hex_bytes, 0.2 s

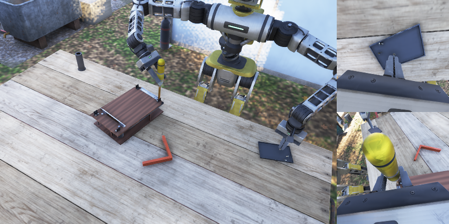R 4 706 947, 60 64 -48, -62 0 -78, 33. L 571 877 703, 0 100 0, -71 0 70, 2. Base. Camera 921, 4 70 71, 100 -6 0

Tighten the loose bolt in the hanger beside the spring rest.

80480B7FE800800800C8E800800800800800800FFF800800800
